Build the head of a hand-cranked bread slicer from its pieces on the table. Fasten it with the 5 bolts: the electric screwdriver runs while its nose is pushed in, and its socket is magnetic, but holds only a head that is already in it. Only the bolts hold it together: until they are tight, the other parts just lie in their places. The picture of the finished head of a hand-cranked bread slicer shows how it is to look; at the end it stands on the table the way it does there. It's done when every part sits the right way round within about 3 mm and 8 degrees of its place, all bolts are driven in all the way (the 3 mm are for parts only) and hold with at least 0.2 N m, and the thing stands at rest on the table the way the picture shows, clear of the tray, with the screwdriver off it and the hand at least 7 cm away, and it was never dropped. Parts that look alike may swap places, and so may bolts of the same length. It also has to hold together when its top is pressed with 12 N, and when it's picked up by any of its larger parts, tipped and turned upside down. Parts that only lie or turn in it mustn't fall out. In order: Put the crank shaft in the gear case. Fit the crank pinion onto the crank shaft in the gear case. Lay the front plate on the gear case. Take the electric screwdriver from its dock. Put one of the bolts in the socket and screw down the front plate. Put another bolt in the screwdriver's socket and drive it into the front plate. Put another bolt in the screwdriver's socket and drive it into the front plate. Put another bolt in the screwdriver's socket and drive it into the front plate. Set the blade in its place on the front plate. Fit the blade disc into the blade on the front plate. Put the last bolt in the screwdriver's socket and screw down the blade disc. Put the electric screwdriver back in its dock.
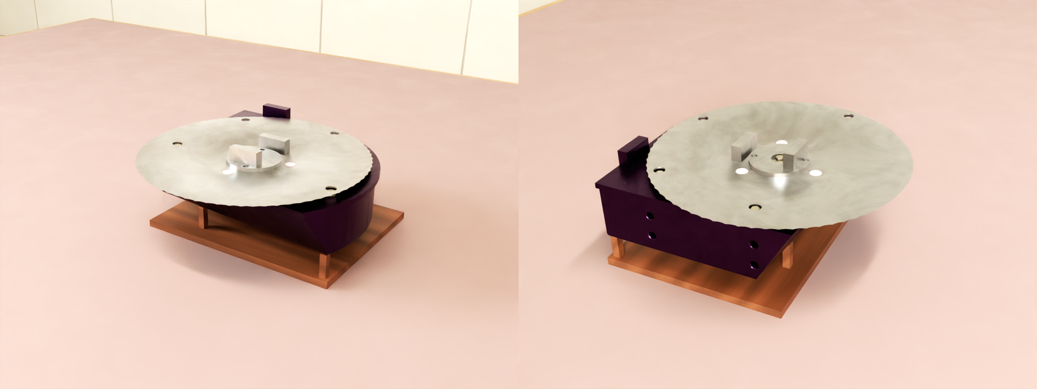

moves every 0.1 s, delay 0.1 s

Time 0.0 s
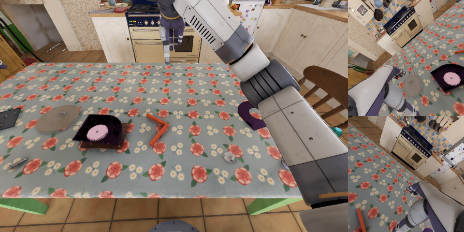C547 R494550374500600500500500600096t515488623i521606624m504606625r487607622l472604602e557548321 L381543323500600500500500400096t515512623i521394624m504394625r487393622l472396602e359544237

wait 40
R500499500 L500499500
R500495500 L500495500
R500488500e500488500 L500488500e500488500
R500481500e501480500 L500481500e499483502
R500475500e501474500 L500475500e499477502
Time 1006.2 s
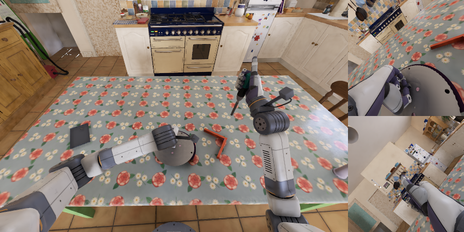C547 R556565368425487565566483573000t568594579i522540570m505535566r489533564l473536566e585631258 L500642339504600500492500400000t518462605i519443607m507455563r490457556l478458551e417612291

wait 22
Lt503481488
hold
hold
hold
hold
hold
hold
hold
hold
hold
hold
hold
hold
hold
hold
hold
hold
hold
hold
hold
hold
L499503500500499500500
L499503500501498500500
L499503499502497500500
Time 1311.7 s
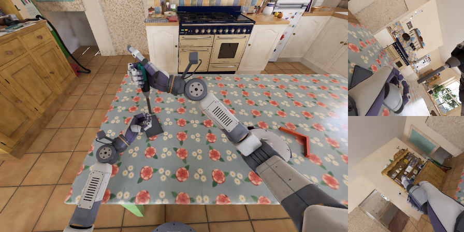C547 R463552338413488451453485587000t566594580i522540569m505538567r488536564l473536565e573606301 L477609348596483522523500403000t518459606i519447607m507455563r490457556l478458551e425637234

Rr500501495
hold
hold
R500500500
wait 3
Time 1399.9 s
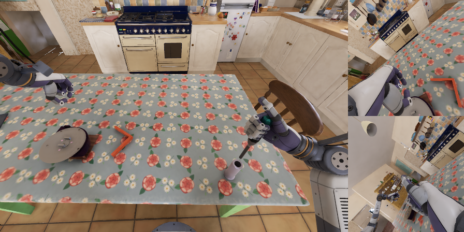C547 R547570304404486476478488597000t567594580i522538566m505536563r489533561l473533563e598627223 L402581345500600500501500400004t517467606i518439608m506457574r490460566l479461559e362564255

R500507500
R500502500
hold
hold
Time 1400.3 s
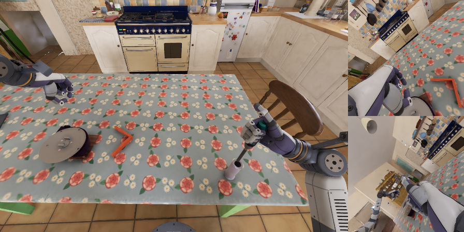C547 R546573303404486475476488596000t567594580i522538566m505536563r489533561l473533563e596627222 L402581345500600500501500400004t517467606i518439608m506457574r490460566l479461559e362564255

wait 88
R501501498501500500500
R503502495502500500500
R503503494502500500500
R503504494502500500500
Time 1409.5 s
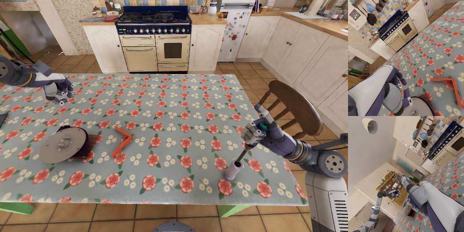C547 R547574302404486474476487596000t567594580i522538566m505536563r489533561l473533563e596628221 L402581345500600500501500400004t517467606i518439608m506457574r490460566l479461559e362564255

R501508496
R500513499501499500500
R500515501
R500516500
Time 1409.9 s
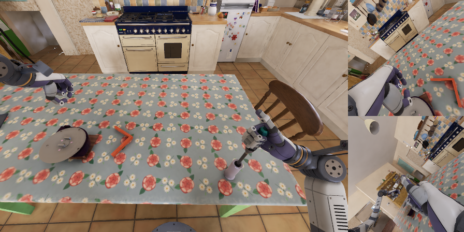C547 R547577301404486474476485596000t567594580i522538566m505536563r489533561l473533563e593628218 L402581345500600500501500400004t517467606i518439608m506457574r490460566l479461559e362564255

R500518499
R500521499
R500524500
R500526500
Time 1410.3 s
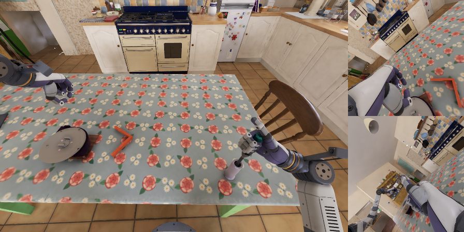C547 R548585301405486473476485596000t567594580i522538566m505536563r489533561l473533563e589629215 L402581345500600500501500400004t517467606i518439608m506457574r490460566l479461559e362564255

R500526499
R500525498
R500522499
R500519500
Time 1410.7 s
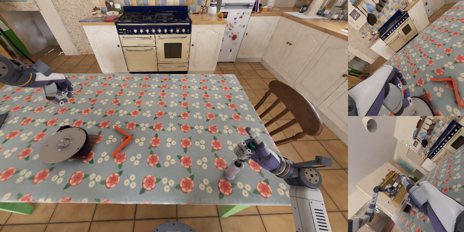C547 R548596300405486473476485596000t567594580i522538566m505535563r489533561l473533563e585630212 L402581345500600500501500400004t517467606i518439608m506457574r490460566l479461559e362564255

R500512500
R500505500
hold
hold
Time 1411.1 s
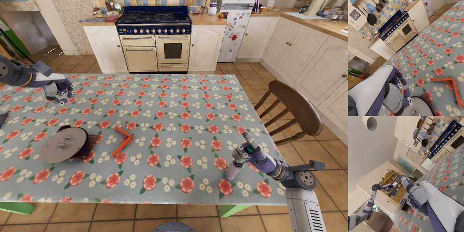C547 R548601300404487473475484596000t567594580i522538567m505535563r489533561l473533563e585630212 L402581345500600500501500400004t517467606i518439608m506457574r490460566l479461559e362564256

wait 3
R502505502
R502507502
R501500501500500500500
R502500502499500501500
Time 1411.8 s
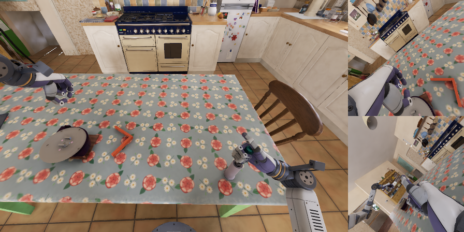C547 R548601300404489473475483595000t567594580i522538567m505535563r489533561l473533563e585630212 L402581345500600500501500400004t517467606i518439608m506457574r490460566l479461559e362564256

hold
hold
hold
hold
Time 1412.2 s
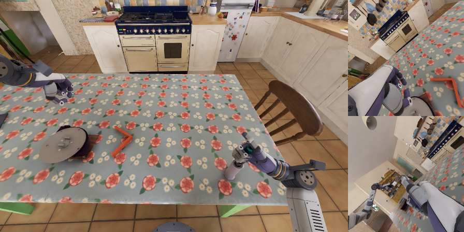C547 R548601300404488473475484596000t567594580i522538566m505535563r489533561l473533563e585630212 L402581345500600500501500400004t517467606i518439608m506457574r490460566l479461559e362564256

Rl500501496
hold
hold
Rr500503495
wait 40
R501500501499501502500
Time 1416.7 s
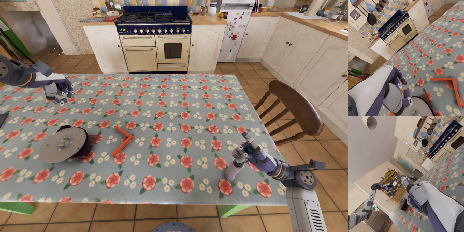C547 R548601300404488473475484595000t567594580i522538566m505535563r489533561l473533562e585630212 L402581345500600500501500400004t517467606i518439608m506457574r490460566l479461559e362564255

R501499501
R500498500499500501500
R499498499
R498498498i500501495
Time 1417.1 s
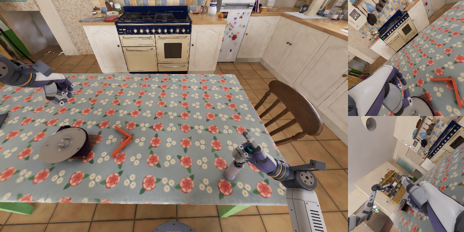C547 R548600300404487474476485596000t567594580i522538566m505535563r489533561l473533562e584630212 L402581345500600500501500400004t517467606i518439608m506457574r490460566l479461559e362564255

hold
hold
R500499500500500500500
Rm500503494
R500500500
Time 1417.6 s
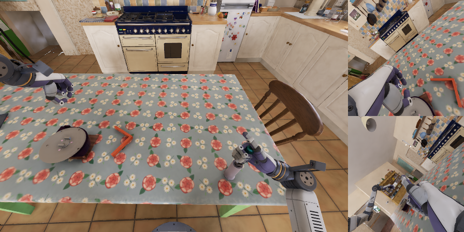C547 R547600300405486474476485596000t567594580i522537566m505535563r489533561l473533562e584630211 L402581345500600500501500400004t517467606i518439608m506457574r490460566l479461559e362564255

hold
Rr499503495
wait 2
R499501500
R499502500
R499503500500500500500
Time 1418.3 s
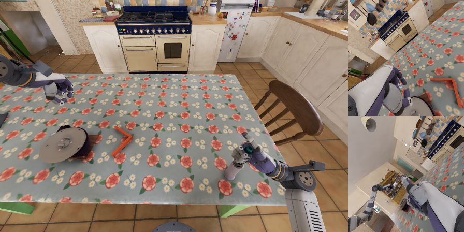C547 R547600300405486474476485596000t567594580i522537566m505535563r488533561l473533562e584630211 L402581345500600500501500400004t517467606i518439608m506457574r490460566l479461559e362564255

R500503500
R500504499
R500504499500501500500
R500503499
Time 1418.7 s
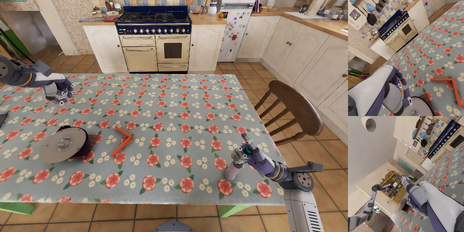C547 R547602300405485474476485596000t567594580i522537566m505535563r488533561l473533562e583631211 L402581345500600500501500400004t517467606i518439608m506457574r490460566l479461559e362564255

R500499500
hold
hold
R500500499
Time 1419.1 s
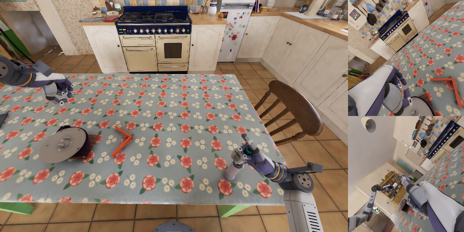C547 R547602300404485475477485596000t567594580i522537566m505535563r488533561l473533562e582631211 L402581345500600500501500400004t517467606i518439608m506457574r490460566l479461559e362564255

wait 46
R500500500499500500500t499501500i500502497m500503496r500503496
Ri500505501m500506503r500505503l499504501
Ri500511509m500515516r500514514l498511504
R500499499500500500500i501515512m500517517r499515515l498513505
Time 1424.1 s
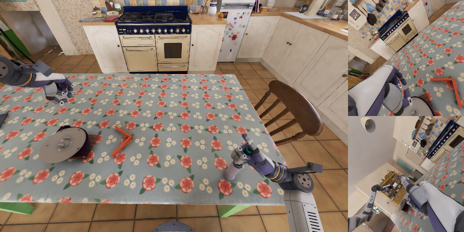C547 R547602300405485474477485596000t568593580i522539568m505537566r489534564l473534564e583630210 L402581345500600500501500400004t517467606i518439608m506457574r490460566l479461559e362564255

R499499499t497502500i501514509m500515513r499514511l498511504
Rt496502500i501510504m500510506r500509505l499508500
Ri500514513m499521520r500519518l498514509
Ri500514513m499515518r499519518l499514507
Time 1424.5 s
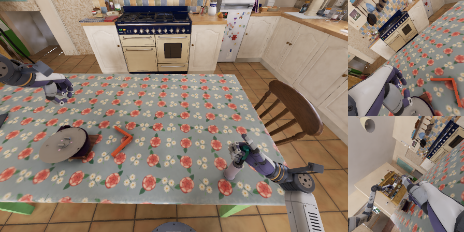C547 R548602300404485475477486596000t565596580i523554581m506555583r488550578l471546572e583630210 L402581345500600500501500400004t517467606i518439608m506457574r490460566l479461559e362564255

Rt500500501i501515512m500508512r499513514l498513508
Rt501500500i501505505r500500503l500503504
Ri501515511m500516511r500512510l498511512
Ri500511509m500516512l499509510
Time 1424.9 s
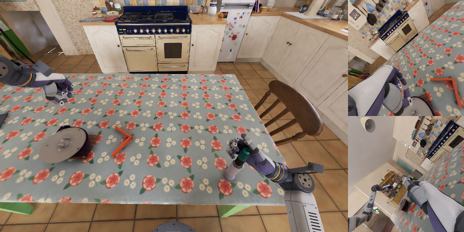C547 R547602300404485475477485596000t564596580i523569595m505566599r487564595l470559581e583630210 L402581345500600500501500400004t517467606i518439608m506457574r490460566l479461559e362564255

Rm500515509l499508507
Ri500503502m500506503r500505503
Rm500503501
hold
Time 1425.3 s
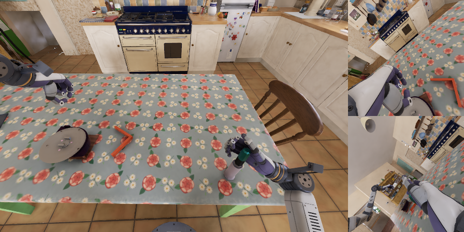C547 R547602300404485475477485596000t565596580i523580605m505583611r487578606l468568591e583630210 L402581345500600500501500400004t517467606i518439608m506457574r490460566l479461559e362564255

R500500501
R502500504
R504500507
R506499508
R505495507
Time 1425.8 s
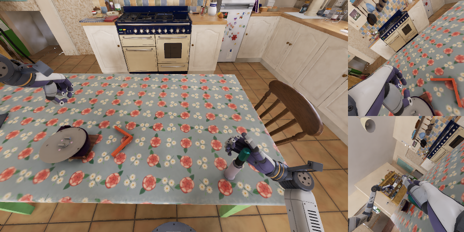C547 R548602301405485474477485596000t565596580i523580605m505584611r487578606l468568591e584631212 L402581345500600500501500400004t517467606i518439608m506457574r490460566l479461559e362564255

R503488503
R501482500
R500477500
R500473500
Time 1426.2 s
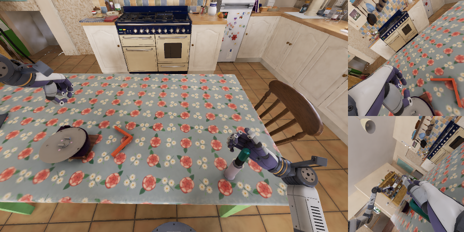C547 R550598303405485474477485596000t565596580i523580605m505584611r487578606l468568591e586631214 L402581345500600500501500400004t517467606i518439608m506457574r490460566l479461559e362564255

R500466499
R500461499
R500460499
R500465499
